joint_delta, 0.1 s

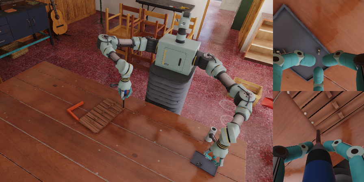R joints 104 45 -110 117 -114 93 27, 436 -216 134, -1 -2 -100, -96 -26 1, 21, tips 0 -18 146, 17 9 146, -17 8 146. L joints 78 55 -90 70 -121 94 148, 544 457 33, 0 0 -100, -95 32 0, 14, tips 0 15 133, 13 -7 133, -13 -8 133. Torso joints 314. Base. Camera 1289 244 997, -71 -30 -64, -45 89 8

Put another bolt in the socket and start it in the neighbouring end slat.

R502502500504500501501485t498518490i472486481m528486480 L500500500500500500500499t500500500i499500500m500500500 B500500500
